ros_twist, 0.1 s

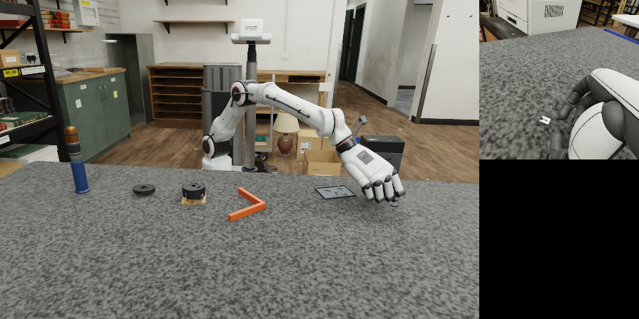R 570 621 27, -19 38 -91, 86 51 3, 12, tips 25 43 155, 25 91 157, 9 62 105, -14 57 93, -30 56 84. Base. Camera 1468 259 487, -93 -9 -36, -10 99 1

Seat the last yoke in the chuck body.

twist: {linear: {x: 0.040, y: 0.044, z: -0.022}, angular: {x: 0.21, y: 0.11, z: -0.13}}
gripper: {position: 0.012}
thumb: {thumb_x: 0.000, thumb_y: 0.000, thumb_z: 0.000}
index: {index_x: 0.000, index_y: 0.000, index_z: 0.000}
middle: {middle_x: 0.000, middle_y: 0.000, middle_z: 0.000}
ring: {ring_x: 0.000, ring_y: 0.000, ring_z: 0.000}
little: {little_x: 0.000, little_y: 0.000, little_z: 0.000}
cmd_vel: {linear: {x: 0.000, y: 0.000}, angular: {z: 0.00}}
